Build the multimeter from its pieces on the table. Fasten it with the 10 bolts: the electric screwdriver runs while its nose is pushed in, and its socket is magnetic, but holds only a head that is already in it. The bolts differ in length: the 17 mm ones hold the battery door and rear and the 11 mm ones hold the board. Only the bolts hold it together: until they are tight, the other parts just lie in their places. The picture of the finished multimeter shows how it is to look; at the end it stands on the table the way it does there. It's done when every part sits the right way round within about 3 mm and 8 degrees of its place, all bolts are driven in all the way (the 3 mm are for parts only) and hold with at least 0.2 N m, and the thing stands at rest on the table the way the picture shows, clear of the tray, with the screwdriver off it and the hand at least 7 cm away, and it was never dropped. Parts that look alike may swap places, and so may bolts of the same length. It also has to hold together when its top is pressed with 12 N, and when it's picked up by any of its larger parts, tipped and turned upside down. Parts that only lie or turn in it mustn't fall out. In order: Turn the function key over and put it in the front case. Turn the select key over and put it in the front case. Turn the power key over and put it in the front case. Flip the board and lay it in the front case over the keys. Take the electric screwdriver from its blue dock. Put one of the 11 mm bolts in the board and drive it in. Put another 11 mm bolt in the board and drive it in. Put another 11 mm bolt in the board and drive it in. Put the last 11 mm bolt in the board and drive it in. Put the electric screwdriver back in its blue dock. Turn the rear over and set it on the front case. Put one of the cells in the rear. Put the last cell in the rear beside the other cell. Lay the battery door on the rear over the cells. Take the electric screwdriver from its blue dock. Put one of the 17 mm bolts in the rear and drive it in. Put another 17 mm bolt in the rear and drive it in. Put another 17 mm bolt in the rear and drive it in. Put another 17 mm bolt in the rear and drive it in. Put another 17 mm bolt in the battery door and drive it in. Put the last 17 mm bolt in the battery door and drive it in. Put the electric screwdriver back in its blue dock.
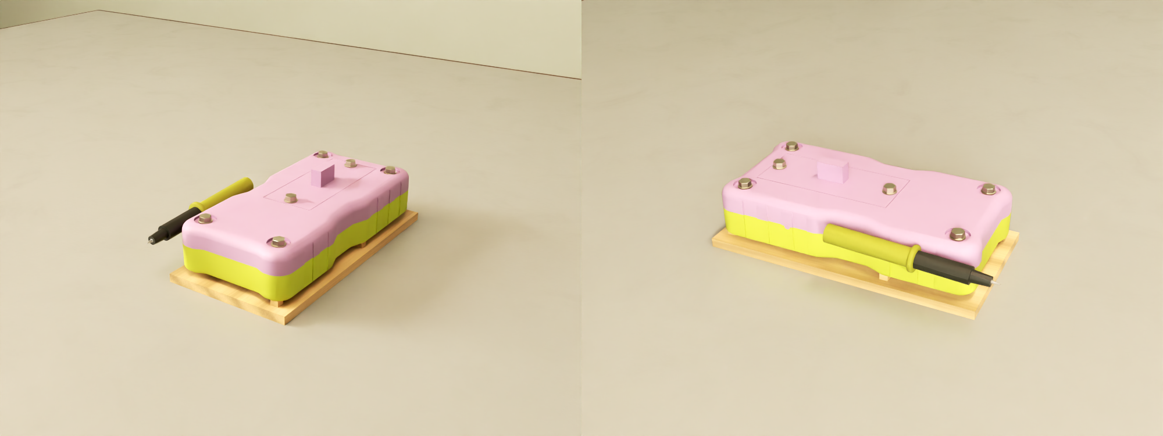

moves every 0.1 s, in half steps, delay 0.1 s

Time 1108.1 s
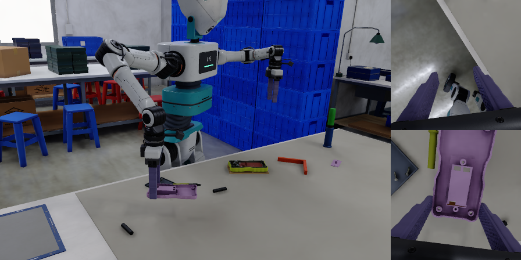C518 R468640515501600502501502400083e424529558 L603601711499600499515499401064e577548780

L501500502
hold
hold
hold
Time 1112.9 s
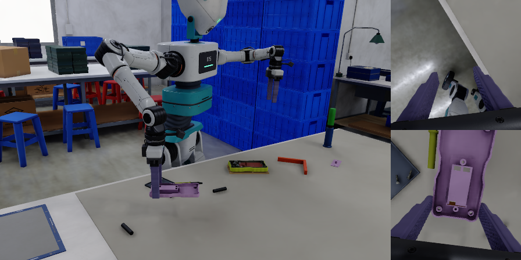C518 R471640517504600501504501400083e423528558 L603602709495600498518499402071e578548779

R571492565505480473500 L473518440489476540500
R579490575506478470500 L470520432486474544500
R580490577505478468500 L472520429483472545500
R582490578507478467500 L474518429480470544500
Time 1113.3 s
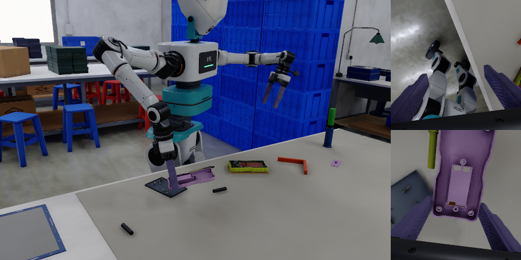C518 R487638531523597506519501402083e421526560 L597605696466593486536499407102e584551771

R582488578510480469500 L473514427479470540500
R581490579510478471500 L475514426476472539500
R578490578510478471500 L477516427472472540500
R578490578512478470500 L480514429469470537500
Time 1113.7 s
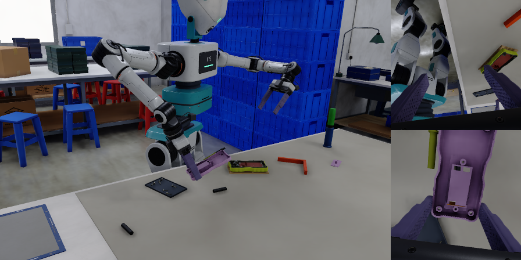C518 R505635548543589517535501406083e420528560 L591608679445574462556500417102e586559766

R579488580515478471500 L482512428468470535500e488536502
R577488580516478473500 L482510428468472533500
R577486580516478473500 L484512427467472532500
R575486581516478473500 L484510427464470530500
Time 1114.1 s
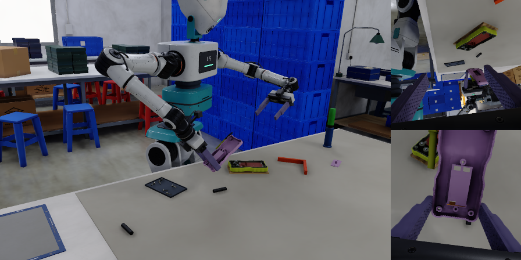C518 R522633566556575534550501414083e423536556 L588610663439546435573500431102e584567766

R574486579517480472500 L486508428462470529500
R574486579520480473500 L487508430460472525500
R574486579519478476500 L488508434462474523500
R572486580519478478500 L487506441470478517500
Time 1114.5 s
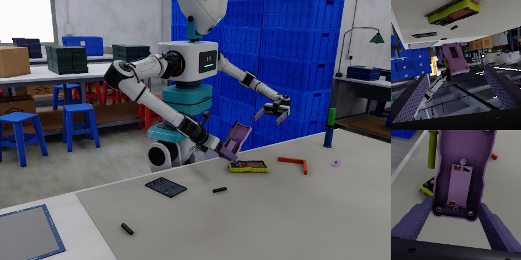C518 R538630583563557553564501423083e433546550 L585612648449512415586500449102e578581764

R570484579521478477500 L486504450482486509500
R568484579523480476500 L486502463491494503500
R568484579524480478500e583558493 L491500476
R568484579523478481500 L493500488
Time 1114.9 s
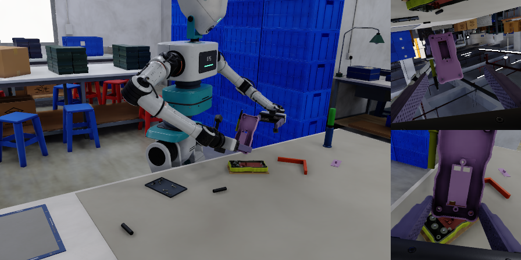C518 R554627601561536571576500435083e448559546 L583613638456498410590500456102e573591759

R569484577523478481500
R567486577525480482500
R565484576526480484500
R559486572523482487500
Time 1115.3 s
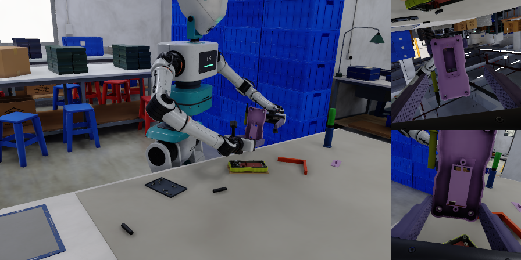C518 R569623618551513585586500449083e469573548 L582613637456498410590500456102e573592759

R552490566520486490500
R535494549512492493500e553528527
R519498529 Le505494502
R509498512
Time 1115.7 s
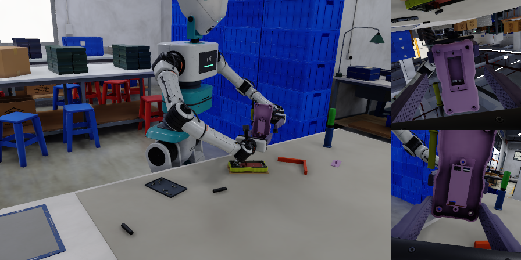C518 R579621630543499590590499457083e485584556 L582613637456498410590500456102e573592759

R501498504
hold
hold
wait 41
L497500493
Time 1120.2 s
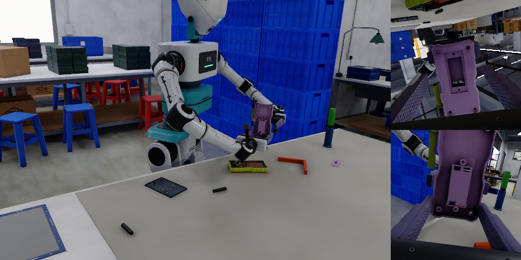C518 R580621631543499590590499457083e486584556 L582613637456498410590500456102e574591759

L494500485
L490500480502502499500
L487500477
L487500477
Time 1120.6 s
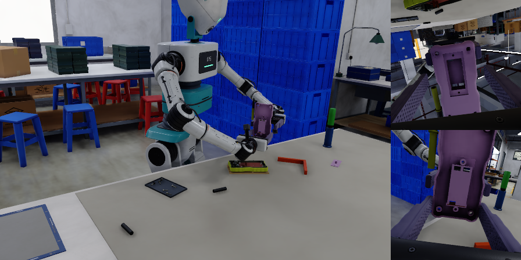C518 R580621631543499590590499457083e486584556 L580613634456499410590500456102e574592757

L490500478
L492500484
L494500489
L498500494
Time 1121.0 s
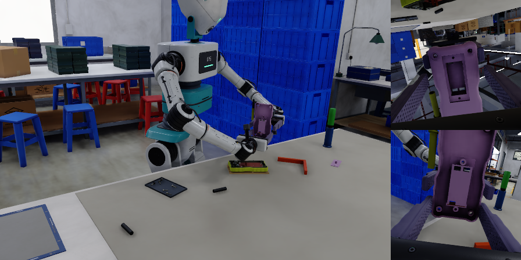C518 R580621631543499590590499457083e486584556 L578613630456499410590500456102e575593754

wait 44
L500500500500500500460
L500500500500500500460
L500500500500500500460
hold
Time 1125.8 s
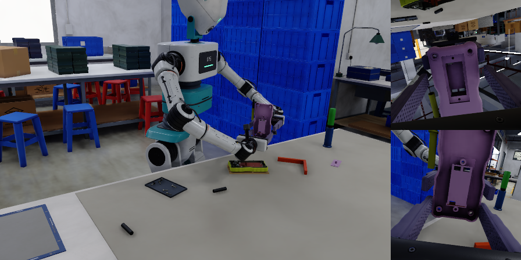C518 R580621631543499590590499457083e486584556 L578613629456499410590500456101e575593754

L500500500500500500460
L500500500500500500490
L500500500500500500490
L500500500500500500490
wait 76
R500500500500500500519
hold
hold
hold
hold
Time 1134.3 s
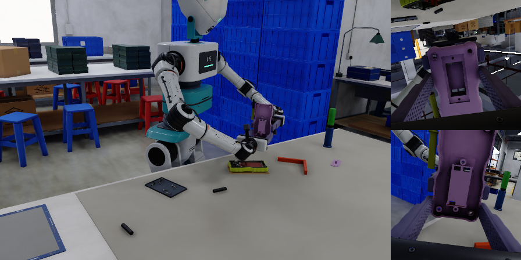C518 R580621631543499590590499457083e486584556 L578613629456499410590500456083e575593754

hold
R499500498
R495500491
R490502478
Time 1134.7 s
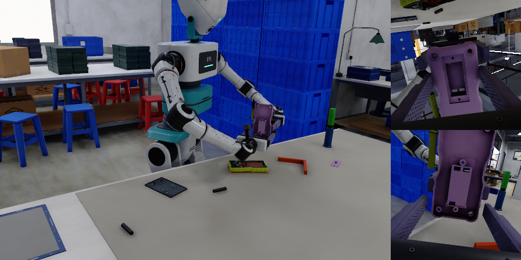C518 R579621630543499590590499457102e486584556 L578613629456499410590500456083e575593754

R481502466496500501500 L501500502
R471506457489500506500 L502500506502502499500
R460512451476500511500 L502506510507506497500
R450520446466500517500 L497512510514512493500
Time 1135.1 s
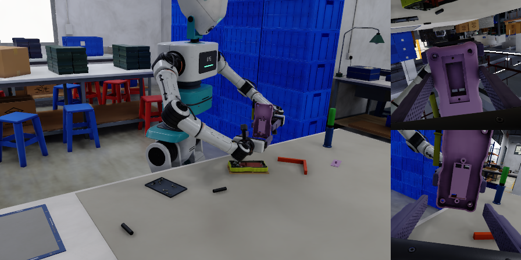C518 R574622623543506590590500457102e482581553 L578613630455500411589500455083e575593754

R445522444460500519500 L488520502526520484500
R443524444458498520500 L481530494534526477500
R442524442457498522500 L478534493537530473500
R442524441457500522500e464426484 L481534494538530471500
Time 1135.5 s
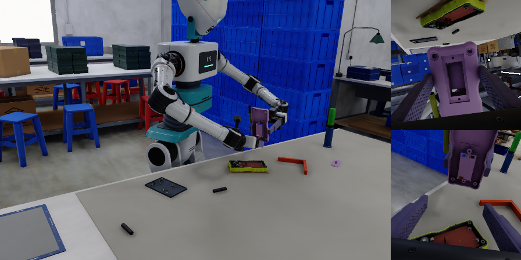C518 R562627611540539583590500457102e471566546 L575619630442524422580499441083e582585750

R439524439456500520500 L483532494537530467500
R439522439456498520500 L485532495534530466500
R439522439457498522500 L485532495532530465500
R438522438457498522500 L487530494529530464500
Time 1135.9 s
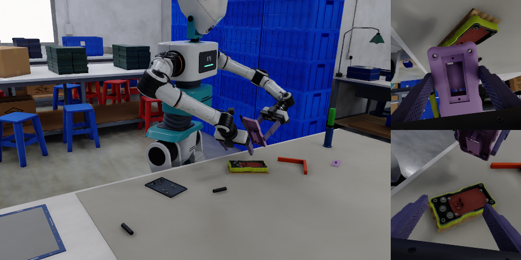C518 R549632598531569565590500457102e462552543 L571626629437557447564500423083e591574737

R438520438457500522500 L487528494527530462500
R438518436457500522500 L490528495523532459500
R438518436455498523500 L492528495521532458500
R437516434455498523500 L493526492519530459500
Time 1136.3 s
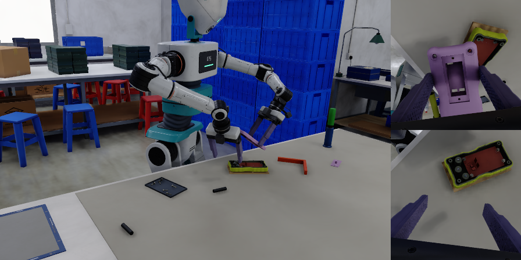C518 R535636585518590539590501456102e455546544 L568633628449582475544500410083e594564720

R437514434455500523500 L495524491516530458500e492456426
R440514437459500522500 L495524491513530455500
R453510449468500516500 L497522491510530453500
R468506465476500511500 L497520491510528458500
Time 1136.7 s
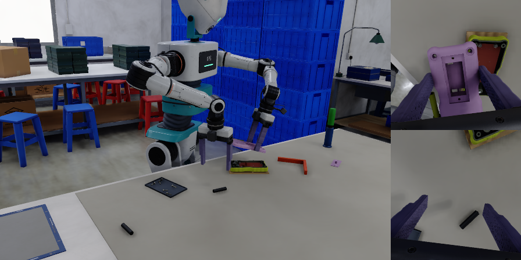C518 R522640572503600509590502456102e452545544 L566640626477597494522499402083e592555704

R483502483488500507500 L498514490505524466500
L499510492502516478500
R500500500 L499504496500508489500
hold
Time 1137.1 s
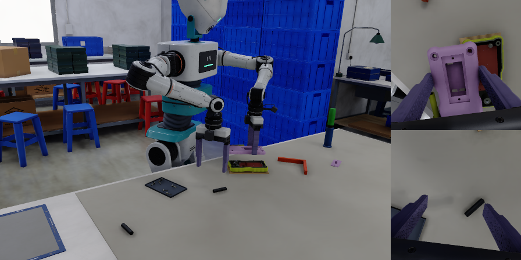C518 R519640568499600501590502456102e452545544 L566643624499600500506500400083e588551693

hold
hold
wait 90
L499500498
L500502489
